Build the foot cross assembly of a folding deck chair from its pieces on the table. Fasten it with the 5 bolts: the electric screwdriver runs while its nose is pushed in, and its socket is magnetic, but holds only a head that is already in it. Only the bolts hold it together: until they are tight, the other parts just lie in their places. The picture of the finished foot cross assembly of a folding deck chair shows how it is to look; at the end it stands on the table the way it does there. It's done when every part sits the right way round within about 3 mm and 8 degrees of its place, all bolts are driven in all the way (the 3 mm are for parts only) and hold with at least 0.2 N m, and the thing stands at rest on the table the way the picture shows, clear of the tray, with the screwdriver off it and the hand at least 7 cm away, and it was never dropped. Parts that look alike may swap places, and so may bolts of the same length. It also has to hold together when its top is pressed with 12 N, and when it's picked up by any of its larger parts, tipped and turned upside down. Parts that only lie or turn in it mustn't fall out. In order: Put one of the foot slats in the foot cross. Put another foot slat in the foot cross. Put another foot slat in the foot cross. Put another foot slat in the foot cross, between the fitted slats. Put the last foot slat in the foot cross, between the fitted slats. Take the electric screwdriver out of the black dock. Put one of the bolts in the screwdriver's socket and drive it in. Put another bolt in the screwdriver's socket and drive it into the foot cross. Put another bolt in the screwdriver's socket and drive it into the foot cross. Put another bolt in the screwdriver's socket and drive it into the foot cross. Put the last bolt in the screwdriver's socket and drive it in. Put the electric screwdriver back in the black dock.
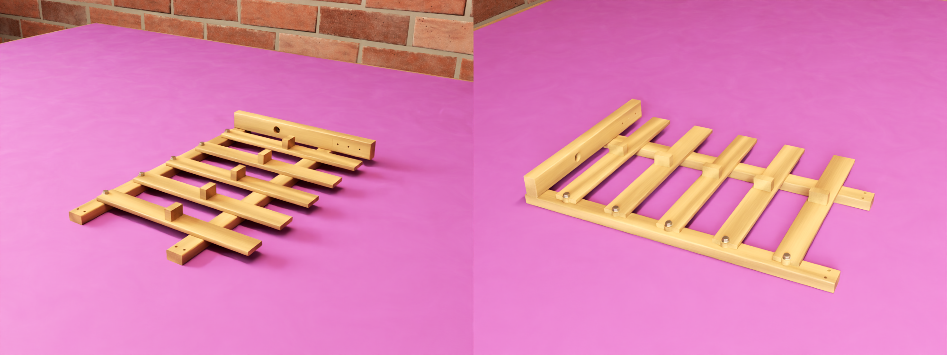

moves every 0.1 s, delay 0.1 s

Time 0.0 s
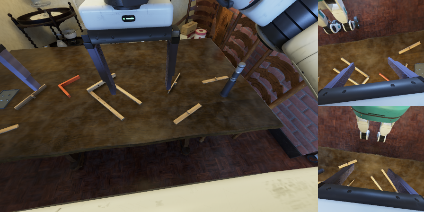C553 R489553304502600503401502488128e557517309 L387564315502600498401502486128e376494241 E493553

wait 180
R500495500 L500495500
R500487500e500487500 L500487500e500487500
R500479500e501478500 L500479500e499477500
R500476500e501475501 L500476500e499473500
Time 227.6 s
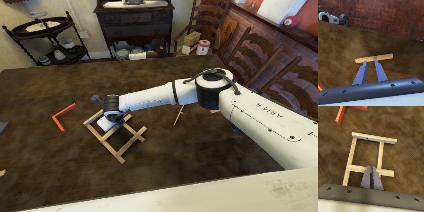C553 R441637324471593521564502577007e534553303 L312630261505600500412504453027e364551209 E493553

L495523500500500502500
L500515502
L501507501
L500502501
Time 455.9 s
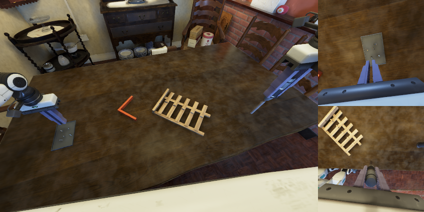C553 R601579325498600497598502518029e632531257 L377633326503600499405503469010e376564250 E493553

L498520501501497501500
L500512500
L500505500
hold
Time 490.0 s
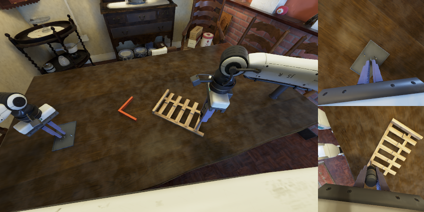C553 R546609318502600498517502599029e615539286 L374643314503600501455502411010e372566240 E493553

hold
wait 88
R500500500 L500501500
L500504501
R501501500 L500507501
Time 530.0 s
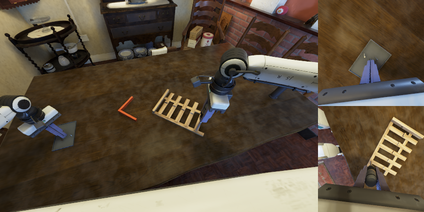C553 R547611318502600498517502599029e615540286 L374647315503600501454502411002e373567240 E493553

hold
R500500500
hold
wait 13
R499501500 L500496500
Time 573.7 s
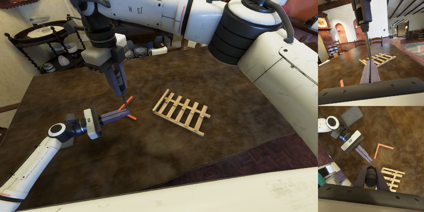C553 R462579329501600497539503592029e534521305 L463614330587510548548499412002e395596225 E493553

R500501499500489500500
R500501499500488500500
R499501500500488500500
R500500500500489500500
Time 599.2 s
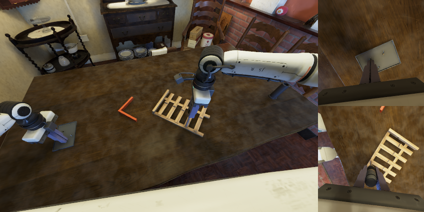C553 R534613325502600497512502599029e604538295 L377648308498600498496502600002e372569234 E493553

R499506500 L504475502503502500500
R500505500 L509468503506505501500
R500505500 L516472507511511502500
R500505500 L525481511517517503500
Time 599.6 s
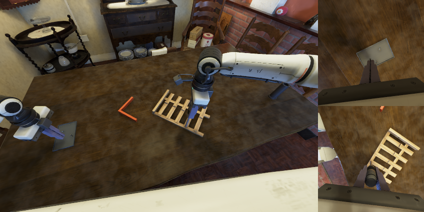C553 R534614325502600497512502599029e604539296 L380637309497600505502495600002e370565231 E493553

R500505500 L530489512520520505500
L530493512521520507500
R500505500 L530494513521519509500
L531493514520518511500
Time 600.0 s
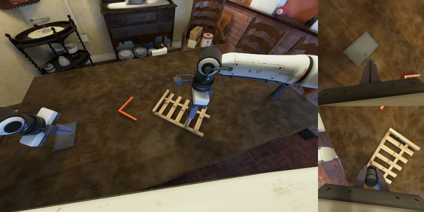C553 R534614325502600497512502599029e604539296 L393632314493593537533467589002e366559222 E493553

L531492513520518513500
L531492512520518513500
L532492512520518513500
R501505500 L534492511519519512500
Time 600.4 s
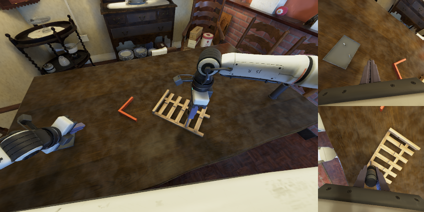C553 R534614325502600497512502599029e604539296 L407629319491575565562453563002e367560218 E493553

L535491511519521511500
L534491511518522511500
L535491510517522510500
L537490510517523509500
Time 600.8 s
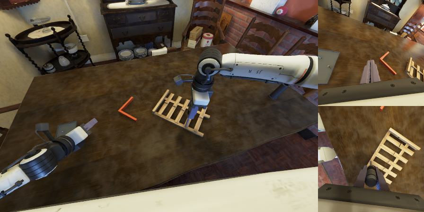C553 R534615325502600497512502599029e604539296 L422625323505553585585453525002e370567214 E493553

R501505500 L537490509517524509500
L537491507516524509500
L537492506515524508500
R500505499 L537492506514525508500
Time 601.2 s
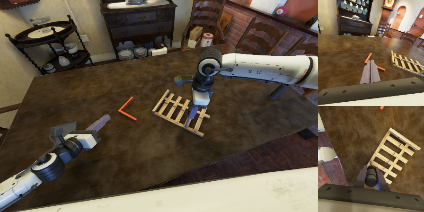C553 R534615325502600497512502599029e604539296 L439621327531533589592465481002e373573212 E493553

L536493504514525508500
L535493502514525507500
R501505500 L532494501514522506500e520528504
L528494502515517504500
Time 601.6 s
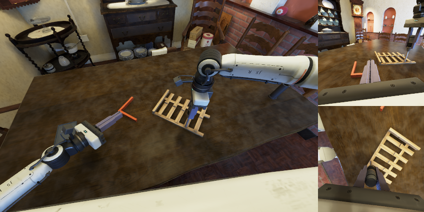C552 R534615325502600498512502599029e604539296 L455618328560520577580484442002e379582213 E493553

L522495502512512502500
L515496502509508501500
R500505500 L508498502505505501500
hold
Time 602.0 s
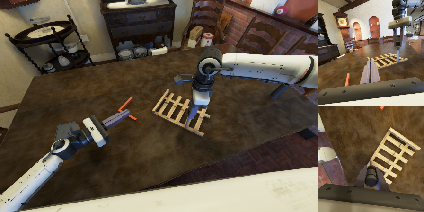C553 R534614325502600497512502599029e604539296 L463615329572509569569497428002e389592215 E493553

R500505500
L500500500
R500505500
hold
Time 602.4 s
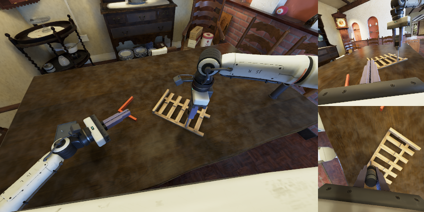C553 R534615325502600497512502599029e604539296 L463615329573509568569498427002e389592216 E493553

R500505500
hold
hold
hold
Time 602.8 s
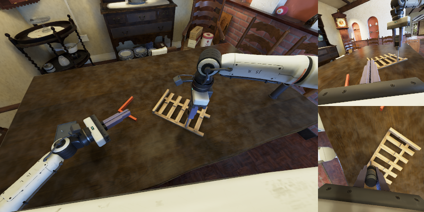C553 R534615325502600497512502599029e604539296 L463615329573509568569498427002e389592216 E493553

hold
hold
hold
hold
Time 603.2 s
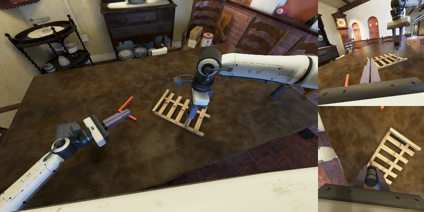C553 R534615325502600497512502599029e604539296 L463615329573509568569498427002e389592216 E493553

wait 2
R500502500
R500499500
hold
R500501500
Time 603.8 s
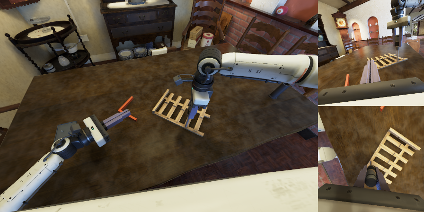C553 R534614325502600497512502599029e604539296 L463615329573509568569498427002e389592215 E493553

hold
hold
hold
hold
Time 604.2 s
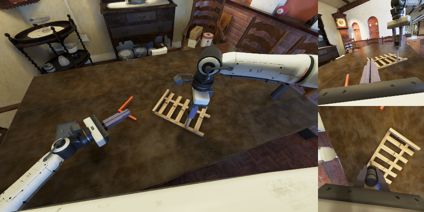C553 R534614325502600497512502599029e604539296 L463615329573509568569498427002e389592215 E493553

hold
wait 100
R499502501499500499500
R497502502498500497500
R493502506495500494500
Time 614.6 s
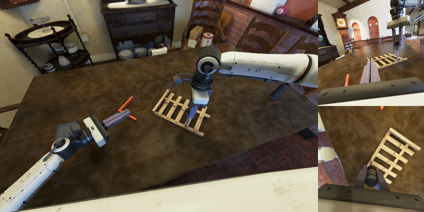C553 R534614325504600496512503599029e603539296 L463615329573509568569498427002e389592215 E493553

R489503509491500490500
R487504511489500487500
R486506510490500486500
R487507510490500486500
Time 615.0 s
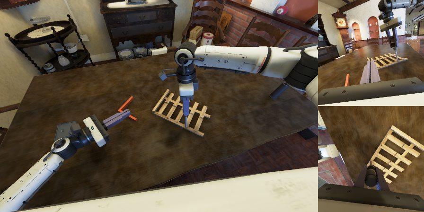C553 R529615329520596481514516598029e587539305 L463615329573509568569498427002e389592215 E493553

R488507509490500487500
R490500507493500491500
R492491505
R492483505500499500500e490487501
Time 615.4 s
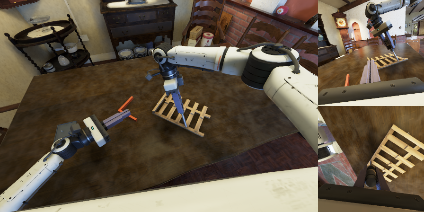C553 R523616333536588469518526595029e563541309 L463615329573509568569498427002e389592215 E493553

R490481504501499501500e490481501
R484480503501498502500 Le499499501
R478480500501496504500e491486501
R471479498502494506500
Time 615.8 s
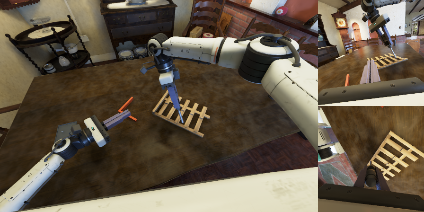C553 R517608335534590471514525596029e559536310 L463616329573510568569498427002e389591215 E493553

R464476497503493508500
R460476495503493509500
R460475496503493508500
R460474496503492508500
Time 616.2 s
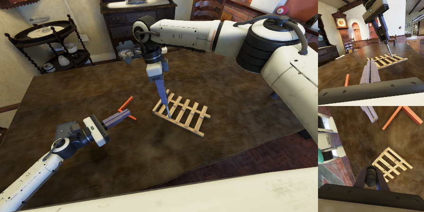C553 R502597333525594479501522598029e554529310 L463615329573509568569498427002e388592216 E493553

R460475495504492509500
R461475495504492508500
R461475494504491508500
R460474494505492508500
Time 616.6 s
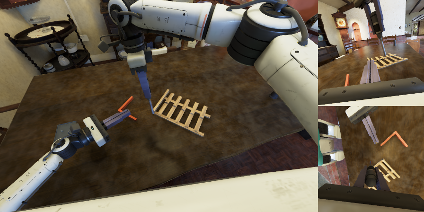C553 R484585331516598487486515598029e546524309 L463615329573509568569498427002e388592216 E493553

R462473495505492507500
R465476495504492507500
R469482495504494506500
R478491497503496504500
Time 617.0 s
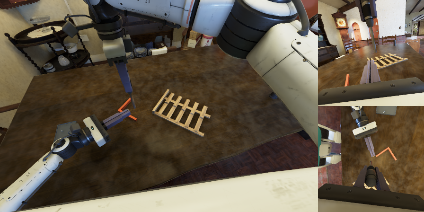C553 R468575328506600495473506596029e537518306 L463615329573509568569498427002e389592216 E493553

R487502498502497503500
R494505499
R499503500
hold
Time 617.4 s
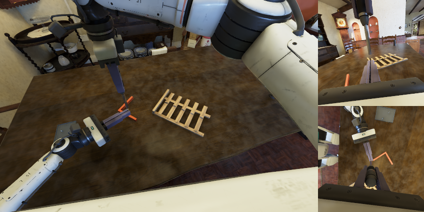C553 R463575327503600498469503595029e534518305 L463615329573509568569498427002e389592215 E493553

hold
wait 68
R500501500500501500500
R500504501500502500500
R500505501500502500500
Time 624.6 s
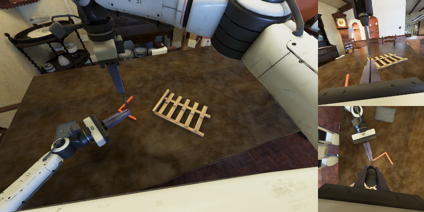C553 R463575327503600498470503595029e534518305 L463615329573509568569498427002e389592216 E493553

R499505501
R499505500
R500504500
R500503500
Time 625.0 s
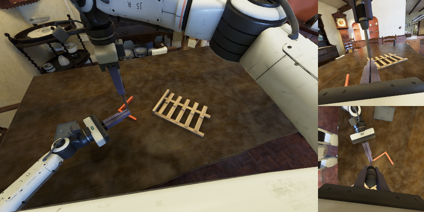C553 R463578328503600498472503596029e534519305 L463615329573509568569498427002e389592216 E493553

R500503500
R500502500500497500500
R500500500500492500500
R501500500500496500500
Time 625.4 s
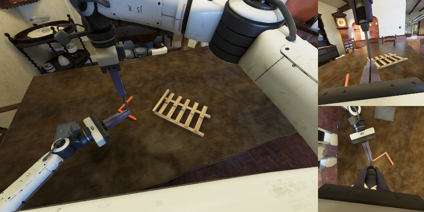C553 R463579328503600498470503595029e534520305 L463615329573510568569498427002e389592215 E493553

R501500500501505500500
R500500500501510500500
R500500500500511500500
R500500500500505500500
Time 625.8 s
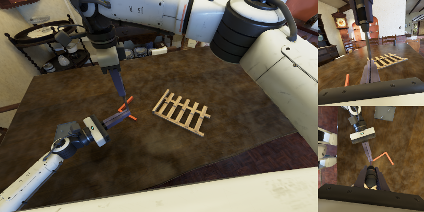C553 R463579328503600498473502596029e535520305 L463615329573509568569498427001e388592216 E493553

R500500500500497500500
R500499500500495500500
hold
hold
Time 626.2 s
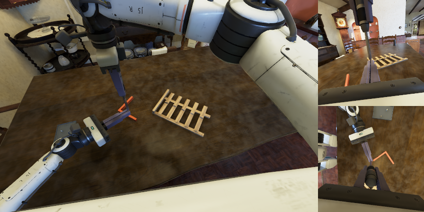C553 R463580328503600498474503597029e535520305 L463615329573509568569498427001e388592216 E493553

hold
hold
hold
hold
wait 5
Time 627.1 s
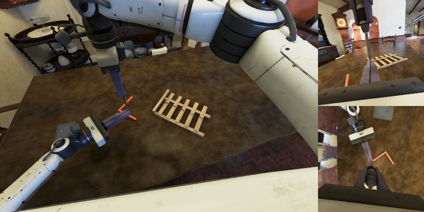C553 R463580328503600498474503596029e535520305 L463615329573509568569498427001e389592216 E493553

hold
hold
hold
hold
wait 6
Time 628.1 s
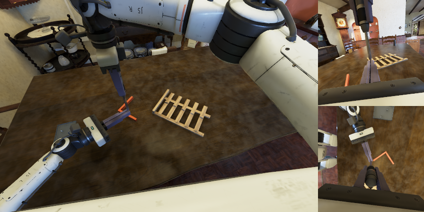C553 R463580328503600498474503596029e535520305 L463615329573509568569498427001e389592216 E493553

hold
hold
hold
hold
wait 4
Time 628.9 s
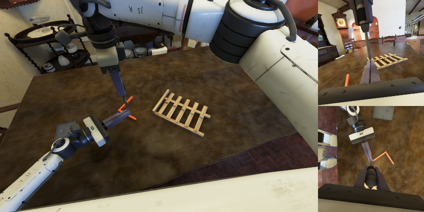C553 R463580328503600498474503596029e535520305 L463615329573509568569498427001e389592216 E493553

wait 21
L500500500500500500514
L500500500500500500511
hold
hold
hold
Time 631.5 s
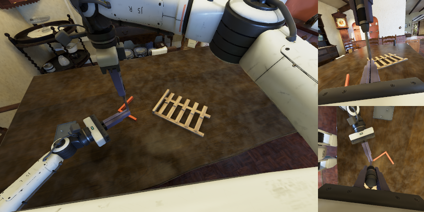C553 R463580328503600498474503596029e535520305 L463615329573509568569498427001e389592216 E493553

hold
hold
R503497500 L496500496
R509493501 L489499491500500501500
R520497501 L480501489500500506500
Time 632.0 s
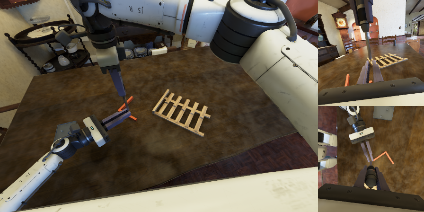C553 R463579328503600498474503596029e535520305 L462615329573509568569498427012e388591215 E493553

R531506501 L471504489500500511500
R539512502 L463507492499500518500
R544514503 L456510497498501525500
R546516503 L453511500497502529500
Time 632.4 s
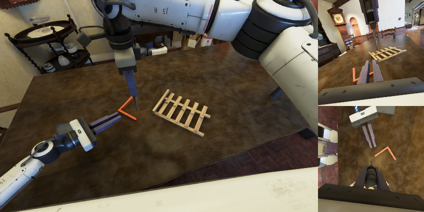C553 R476581328502600499474502596029e549521309 L450616324570522568568509427012e378581211 E493553

R546516502 L453512501496503529500
R546516502 L452513501496505529500
R546516503 L451512500495506528500
R546516503 L451511498493507528500
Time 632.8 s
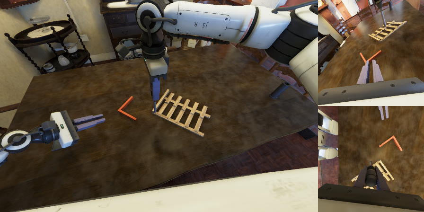C553 R496589330502600499474502596029e570525309 L429621325556554563554534423012e365557218 E493553

R546516502 L451511497492508528500
R540517502 L451510497492509527500
R532518501e525505491 L452509497491511526503
R522519501 L452509498489512526500
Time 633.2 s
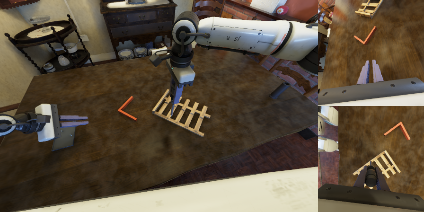C553 R516596331502600498474502596029e587529305 L407626324535579550528543414012e364552222 E493553

R513520502 L452509499488512525500
R506521501 L453509498487513523495
R502517500 L453508498486513522500
R500510500 L455511497485513521500
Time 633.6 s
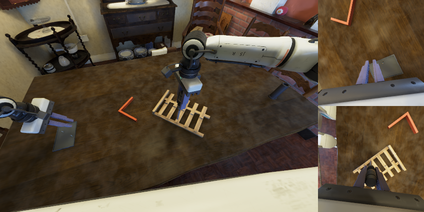C553 R523607331503600498474503596029e592534303 L386631323509595531496531405015e366556231 E493553

L458513497485512519505
L469518497489509514500
R500499499 L482524497493506508500
L492524498496504504500
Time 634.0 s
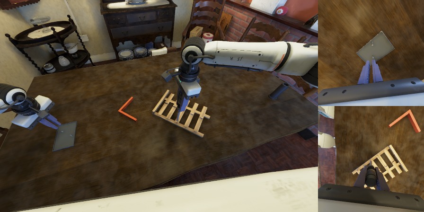C553 R523610331503600498474503596029e592535302 L368636322486598511474507404010e370559242 E493553

L498519499
L500511500
hold
hold
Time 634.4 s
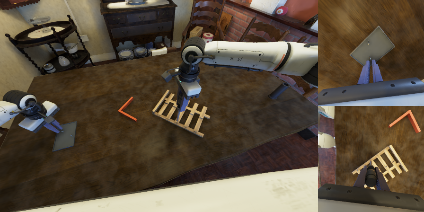C553 R523610331503600498474503596029e592535302 L365644322483598508470502404010e372563244 E493553

hold
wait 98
R500500500 L500502500
R499501499 L500505501
R499502499 L501507501
